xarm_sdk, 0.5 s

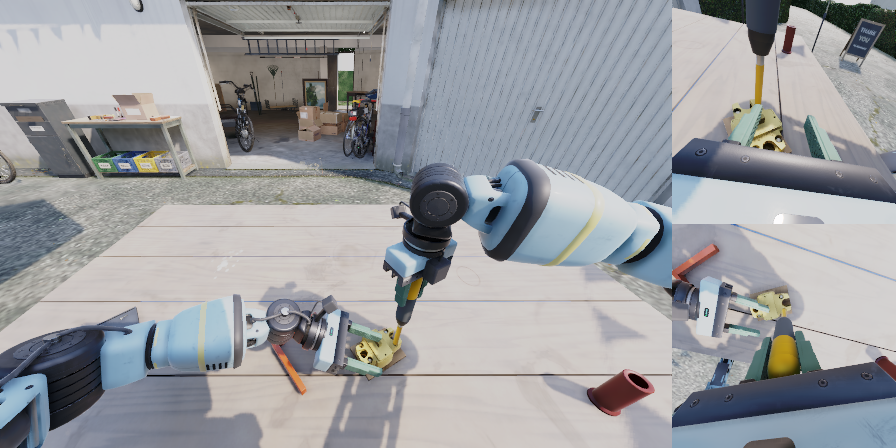R 482 -137 215, 0 0 -100, 48 -88 0, 31. L 447 -83 69, -14 -94 -33, -99 15 -2, 60. Base. Camera 206 0 559, 83 0 -56, 0 -100 0
right.set_servo_cartesian([482.1, -137.2, 214.9, 179.9, -0.2, 28.5])
right.set_gripper_position(238)
left.set_servo_cartesian([447.1, -82.7, 69.2, -177.2, -71.0, -101.6])
left.set_gripper_position(461)
base.move(0.0, 0.0, 0.0)

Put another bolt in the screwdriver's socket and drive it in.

right.set_servo_cartesian([485.3, -137.8, 211.2, 179.9, -0.1, 28.4])
right.set_gripper_position(4)
left.set_servo_cartesian([446.4, -81.6, 62.6, -180.4, -70.2, -98.5])
base.move(0.0, 0.1, 0.0)
